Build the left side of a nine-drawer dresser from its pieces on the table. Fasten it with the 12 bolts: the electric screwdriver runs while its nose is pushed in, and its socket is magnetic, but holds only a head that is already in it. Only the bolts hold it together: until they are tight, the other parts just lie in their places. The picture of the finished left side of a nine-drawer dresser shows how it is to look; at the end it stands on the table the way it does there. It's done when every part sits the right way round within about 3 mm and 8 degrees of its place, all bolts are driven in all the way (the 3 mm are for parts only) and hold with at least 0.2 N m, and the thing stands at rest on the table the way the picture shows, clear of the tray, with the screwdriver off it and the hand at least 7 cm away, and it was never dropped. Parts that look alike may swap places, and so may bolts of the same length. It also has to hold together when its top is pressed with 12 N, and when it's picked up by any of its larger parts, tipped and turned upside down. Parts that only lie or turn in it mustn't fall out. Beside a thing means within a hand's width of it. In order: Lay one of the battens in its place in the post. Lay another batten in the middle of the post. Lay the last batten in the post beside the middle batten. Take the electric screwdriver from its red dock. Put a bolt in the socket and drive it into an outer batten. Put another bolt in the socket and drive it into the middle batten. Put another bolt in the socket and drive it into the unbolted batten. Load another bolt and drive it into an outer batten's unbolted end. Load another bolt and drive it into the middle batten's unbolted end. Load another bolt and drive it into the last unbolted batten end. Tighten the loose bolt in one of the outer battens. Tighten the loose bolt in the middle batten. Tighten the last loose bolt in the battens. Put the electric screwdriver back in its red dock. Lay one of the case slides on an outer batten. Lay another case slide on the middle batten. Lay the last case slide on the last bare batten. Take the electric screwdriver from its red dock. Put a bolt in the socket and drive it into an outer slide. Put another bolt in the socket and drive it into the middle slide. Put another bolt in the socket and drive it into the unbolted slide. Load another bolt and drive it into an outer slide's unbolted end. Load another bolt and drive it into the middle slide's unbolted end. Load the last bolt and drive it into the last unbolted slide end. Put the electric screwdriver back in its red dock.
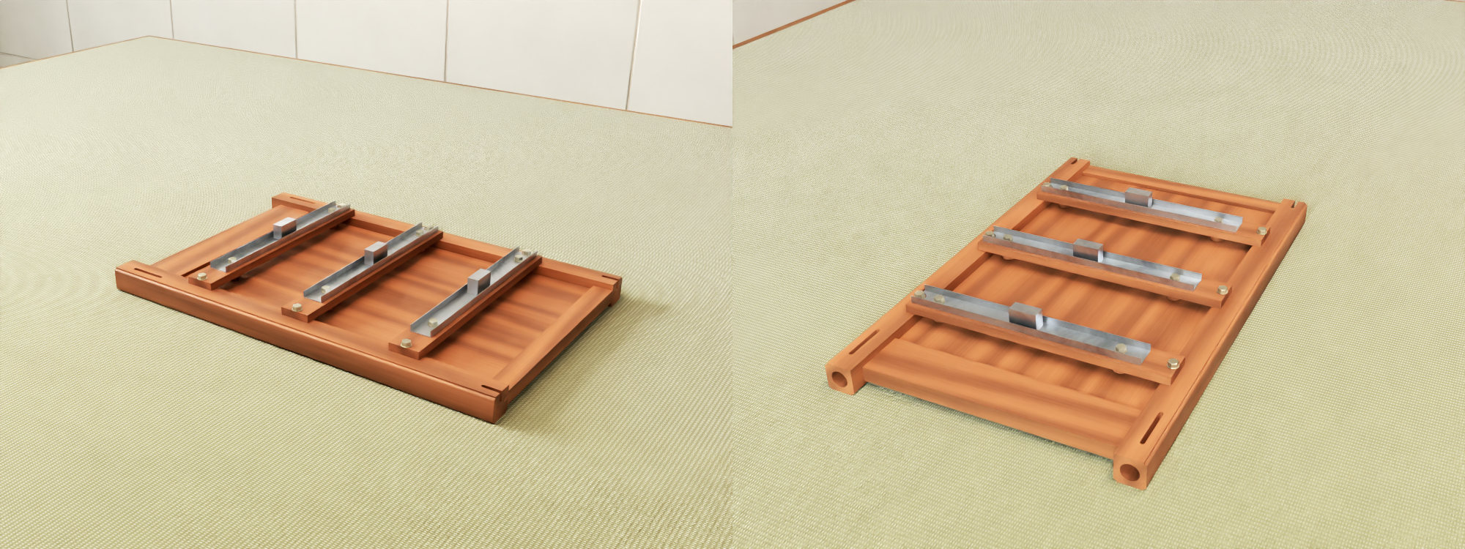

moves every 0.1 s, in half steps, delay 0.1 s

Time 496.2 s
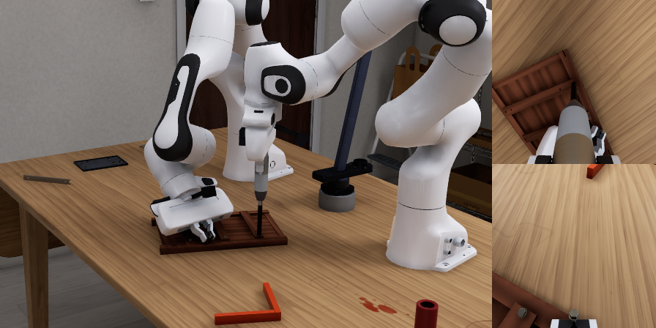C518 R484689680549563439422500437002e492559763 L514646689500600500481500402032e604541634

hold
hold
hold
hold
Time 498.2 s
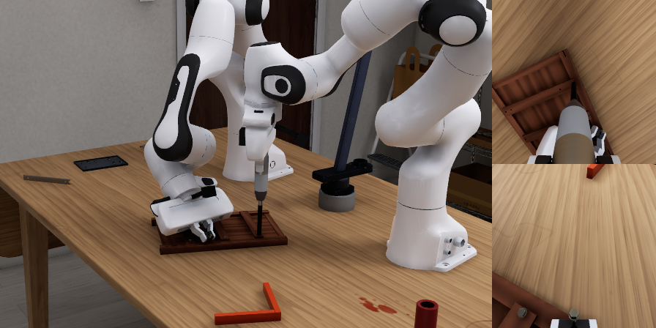C518 R484689680549563439422500437002e492559763 L514646689500600500481500402032e604541634

hold
hold
hold
hold
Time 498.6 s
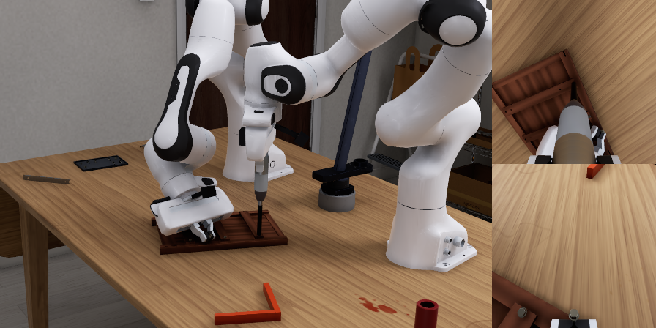C518 R484689680549563439422500437002e492559763 L514646689500600500481500402032e604541634

hold
hold
hold
hold
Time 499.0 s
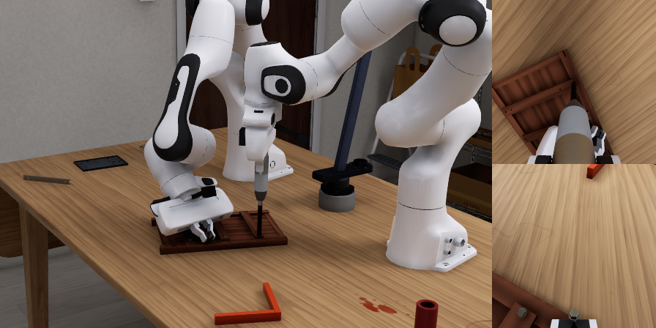C518 R484689680549563439422500437002e492559763 L514646689500600500481500402032e604541634

hold
hold
hold
hold
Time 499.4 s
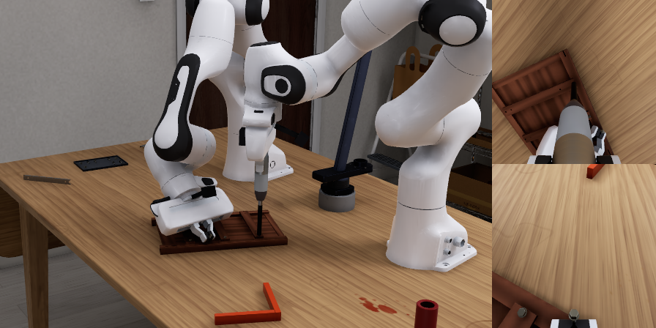C518 R484689680549563439422500437002e492559763 L514646689500600500481500402032e604541634

hold
hold
hold
hold
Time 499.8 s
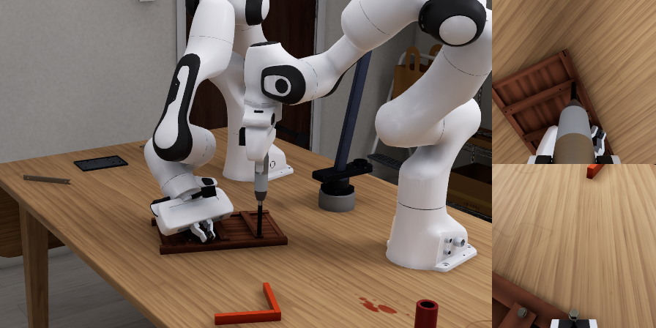C518 R484689680549563439422500437002e492559763 L514646689500600500481500402032e604541634

hold
hold
hold
hold
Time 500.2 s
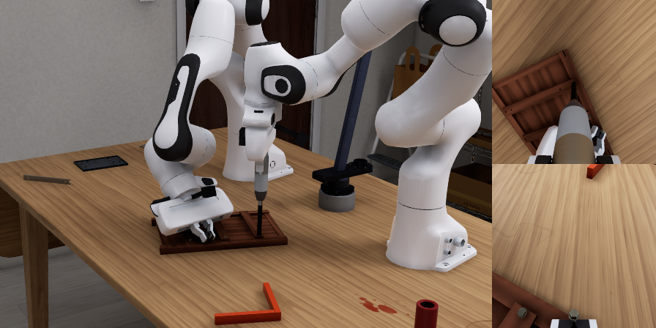C518 R484689680549563439422500437002e492559763 L514646689500600500481500402032e604541634

hold
hold
hold
hold
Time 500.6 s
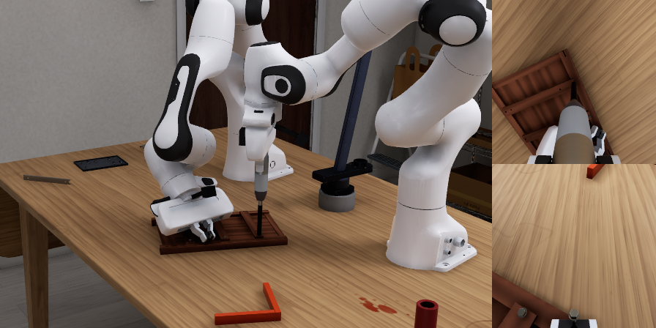C518 R484689680549563439422500437002e492559763 L514646689500600500481500402032e604541634

hold
hold
hold
R500500500502502499500
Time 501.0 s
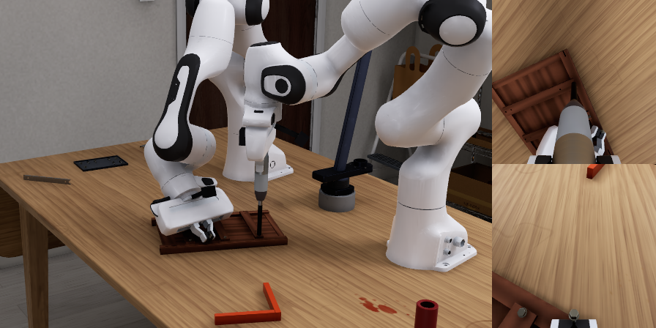C518 R484689680549563439422500437002e492559763 L514646689500600500481500402032e604541634

R500500500503504497500
R500498500
hold
R500500500
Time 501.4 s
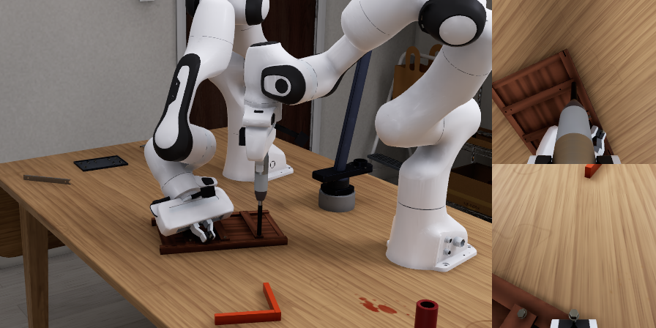C518 R484688680549563439421502439002e492558763 L514646689500600500481500402032e604541634

R500502500
hold
R500502500
hold
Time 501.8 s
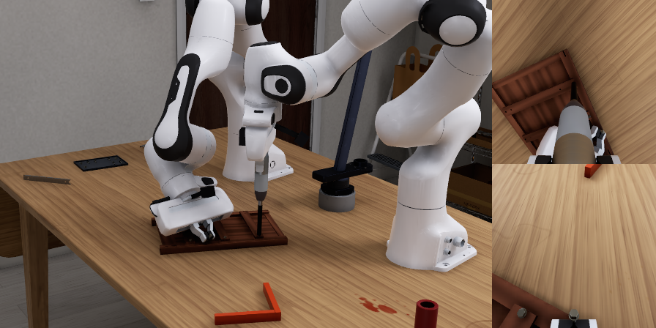C518 R484688680549563439421502439002e492559763 L514646689500600500481500402032e604541634

hold
R501500498
R498500499500500500500
hold
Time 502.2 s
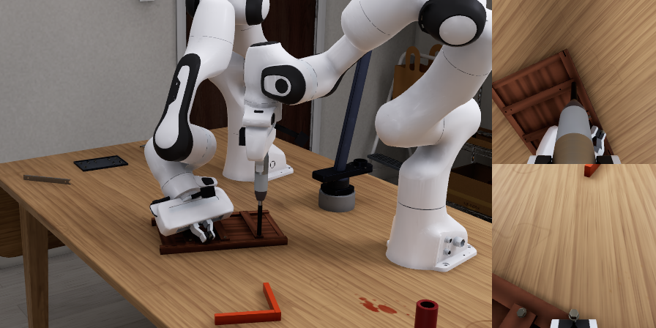C518 R484689680549563440421502439002e492559763 L514646689500600500481500402032e604541634

hold
hold
hold
hold
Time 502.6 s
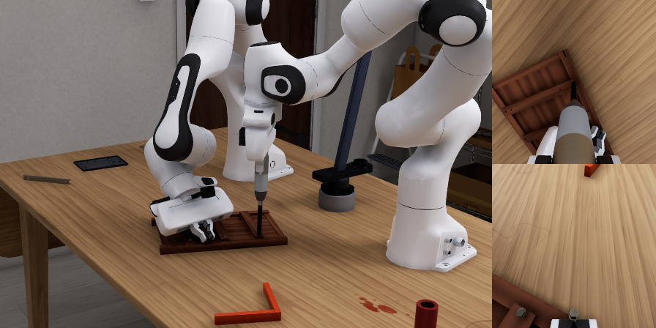C518 R484689680548563440421502439002e492559763 L514646689500600500481500402032e604541634

hold
hold
hold
hold
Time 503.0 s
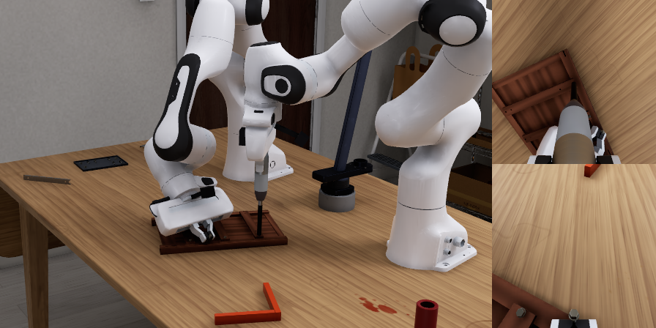C518 R484689680549563440421502439002e492559763 L514646689500600500481500402032e604541634

hold
hold
hold
hold
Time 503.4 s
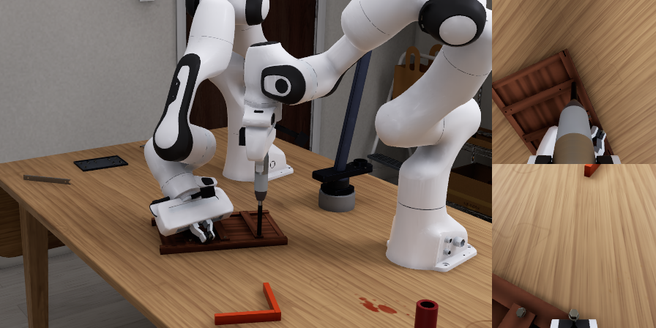C518 R484689680549563440421502439002e492559763 L514646689500600500481500402032e604541634

hold
hold
hold
hold
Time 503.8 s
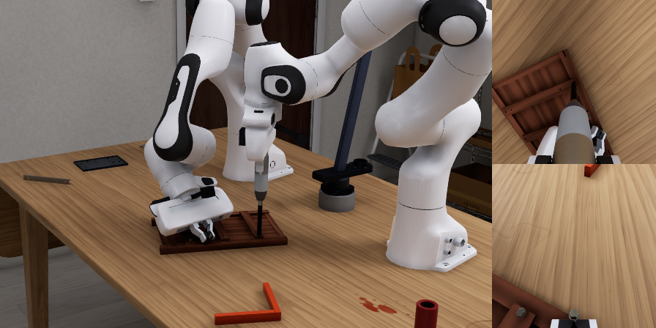C518 R484689680549563440421502439002e492559763 L514646689500600500481500402032e604541634

hold
hold
hold
hold
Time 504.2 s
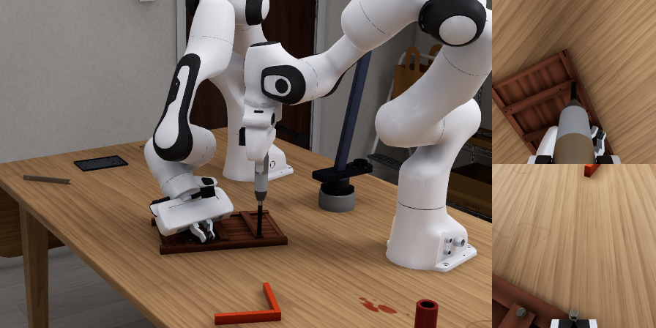C518 R484689680549563440421502439002e492559763 L514646689500600500481500402032e604541634

hold
hold
hold
hold
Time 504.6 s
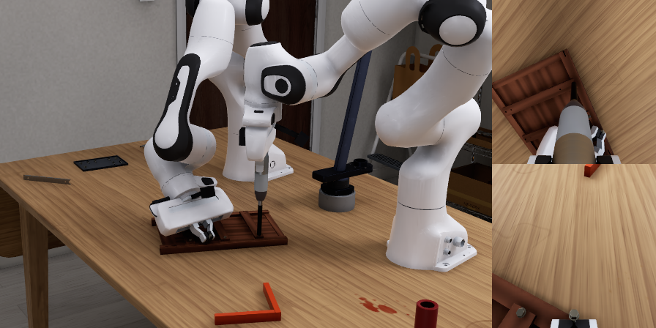C518 R484689680549563440421502439002e492559763 L514646689500600500481500402032e604541634

hold
hold
hold
hold
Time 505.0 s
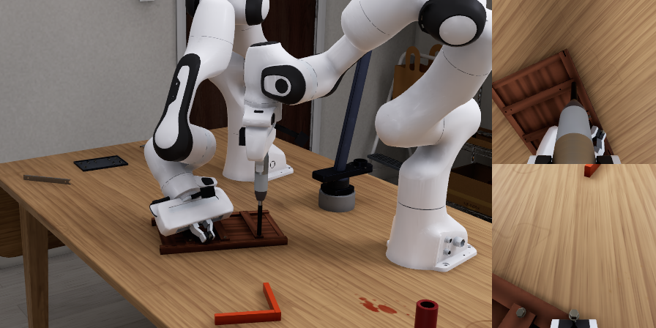C518 R484689680549563440421502439002e492559763 L514646689500600500481500402032e604541634

hold
hold
hold
hold
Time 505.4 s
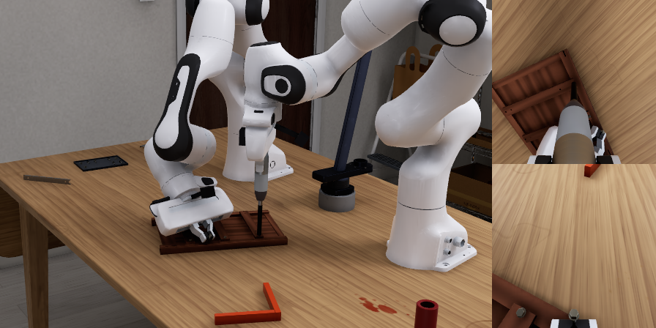C518 R484689680549563440421502439002e492559763 L514646689500600500481500402032e604541634

hold
hold
hold
hold
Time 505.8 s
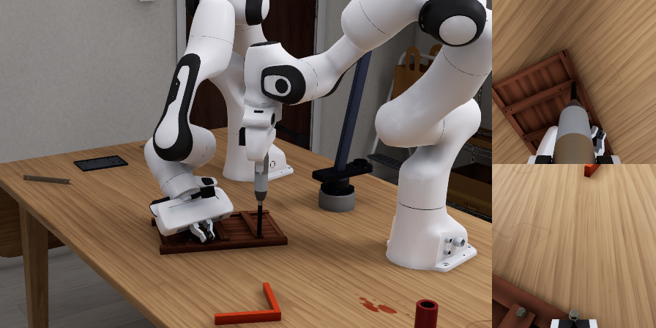C518 R484689680549563440421502439002e492559763 L514646689500600500481500402032e604541634

hold
hold
hold
hold
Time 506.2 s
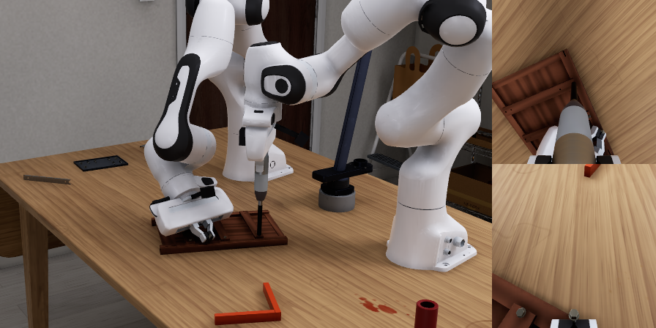C518 R484689680549563440421502439002e492559763 L514646689500600500481500402032e604541634

hold
hold
hold
hold
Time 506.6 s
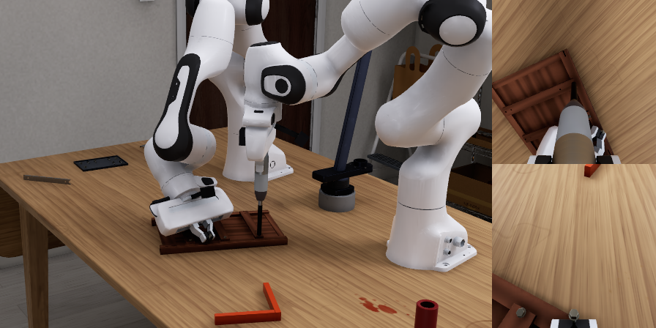C518 R484689680549563440421502439002e492559763 L514646689500600500481500402032e604541634

hold
hold
hold
hold
hold
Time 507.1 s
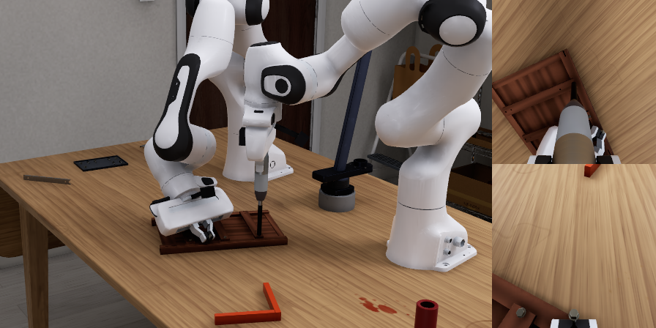C518 R484689680549563440421502439002e492559763 L514646689500600500481500402032e604541634

hold
hold
hold
hold
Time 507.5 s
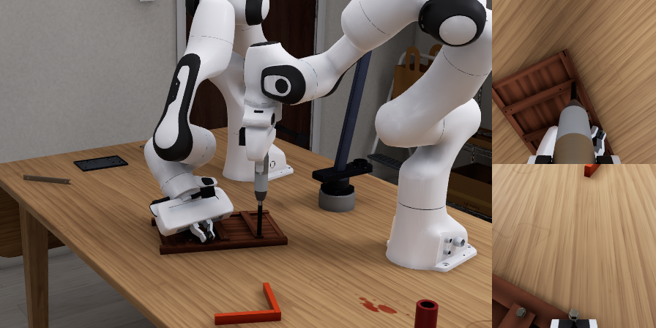C518 R484689680549563440421502439002e492559763 L514646689500600500481500402032e604541634

hold
hold
hold
hold
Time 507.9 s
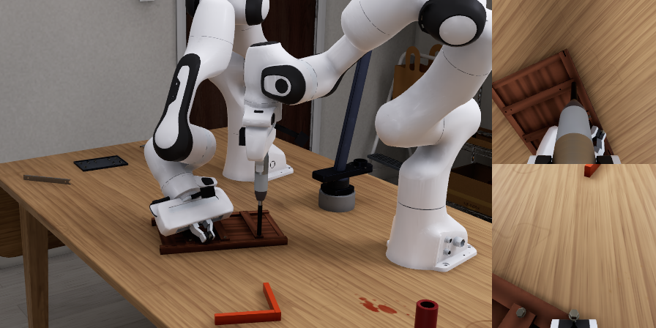C518 R484689680549563440421502439002e492559763 L514646689500600500481500402032e604541634

hold
hold
hold
hold
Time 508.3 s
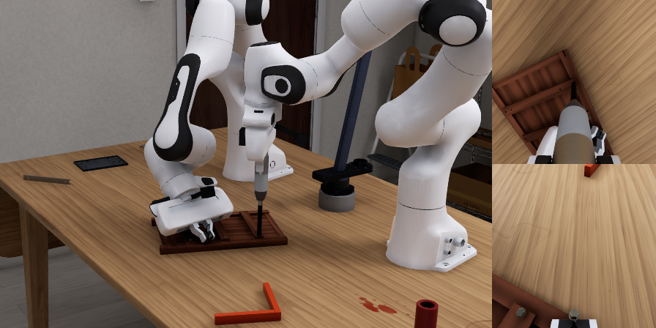C518 R484689680549563440421502439002e492559763 L514646689500600500481500402032e604541634

hold
hold
hold
hold
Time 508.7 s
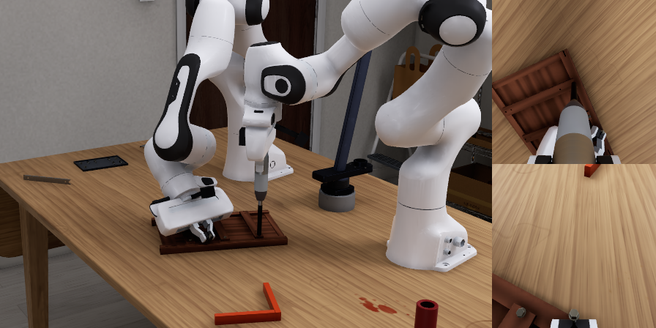C518 R484689680549563440421502439002e492559763 L514646689500600500481500402032e604541634

hold
hold
hold
hold
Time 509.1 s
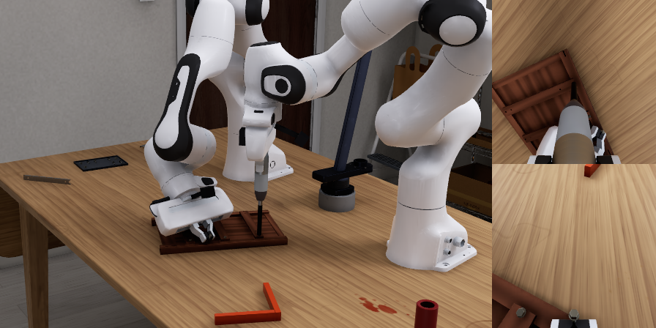C518 R484689680549563440421502439002e492559763 L514646689500600500481500402032e604541634

hold
hold
hold
hold
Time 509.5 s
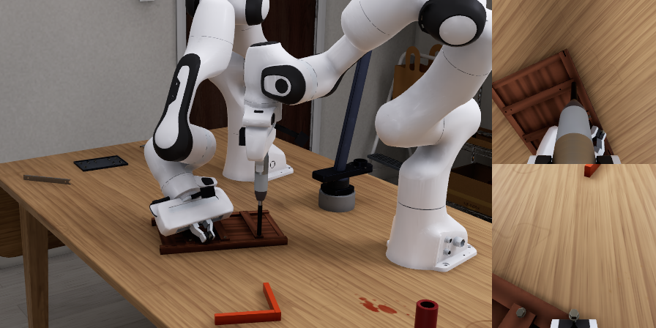C518 R483689680548563440421502439002e492559763 L514646689500600500481500402032e604541634

hold
hold
hold
hold
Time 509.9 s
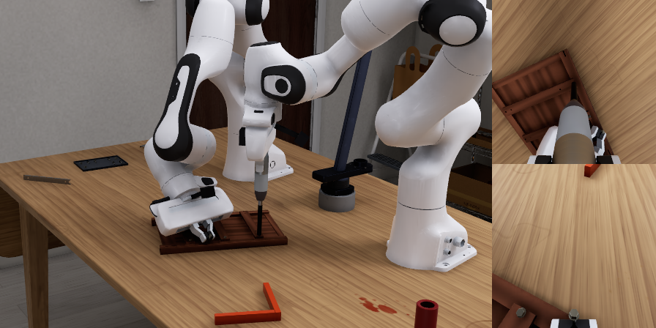C518 R484689680548563440421502439002e492559763 L514646689500600500481500402032e604541634

hold
hold
hold
hold
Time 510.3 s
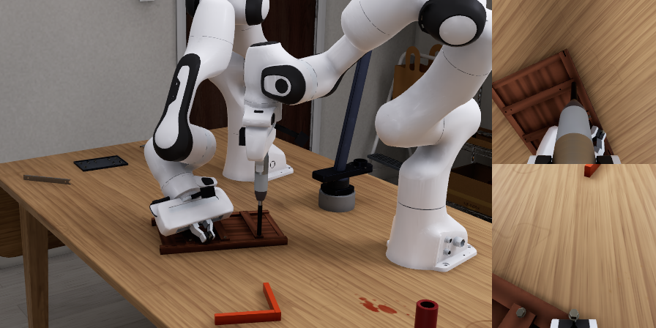C518 R484689680549563440421502439002e492559763 L514646689500600500481500402032e604541634

hold
hold
hold
hold
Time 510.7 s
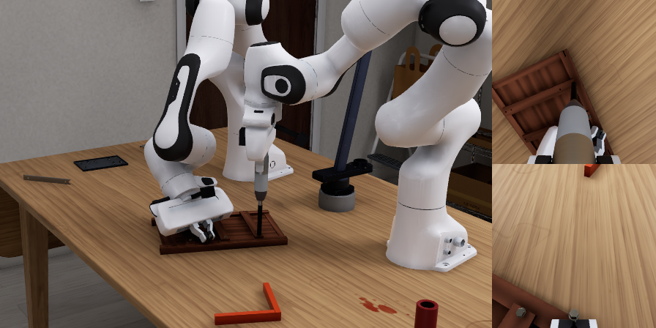C518 R484689680549563440421502439002e492559763 L514646689500600500481500402032e604541634

R500498500
R500496500
R500494500503498503500
R500496500508496509500
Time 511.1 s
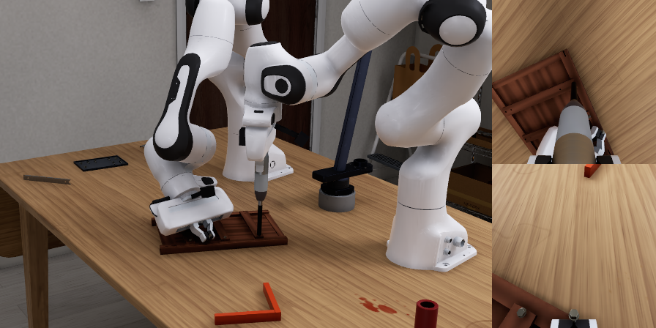C518 R483688680549563440421502438002e492558763 L514646689500600500481500402032e604541634

R502496499514492515500
R502498499518490518500
R501500498516492517500
R500502500511496512500
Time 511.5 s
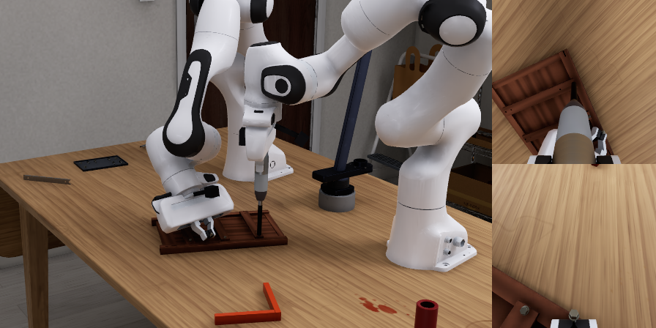C518 R484687680545574450425501434002e496557763 L514646689500600500481500402032e604541634

R500502500505498506500
R500504500
R500506500
R500506500
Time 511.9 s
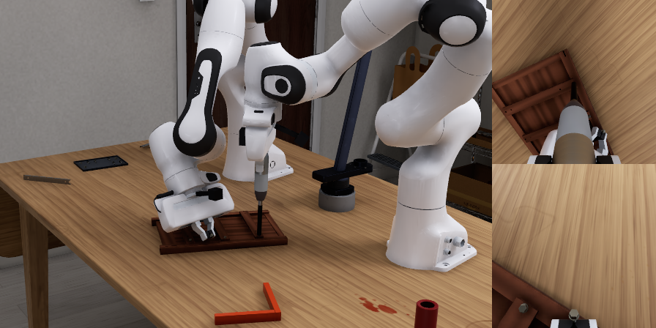C518 R484688680543577453426500433002e497558763 L514646689500600500481500402032e604541634

hold
R500502500
R501502498
hold
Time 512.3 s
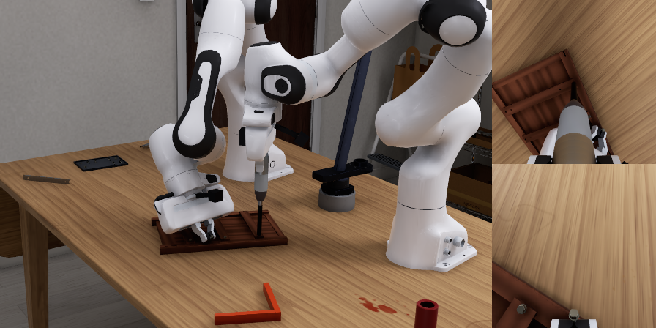C518 R484689680543577453426500433002e496558763 L514646689500600500481500402032e604541634

R500502500
hold
R499502502
R500502500
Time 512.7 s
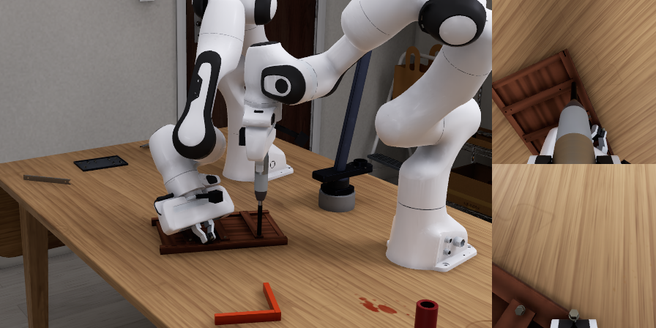C518 R484689680543577453426500433002e496558762 L514646689500600500481500402032e604541634

R500504500
hold
hold
hold
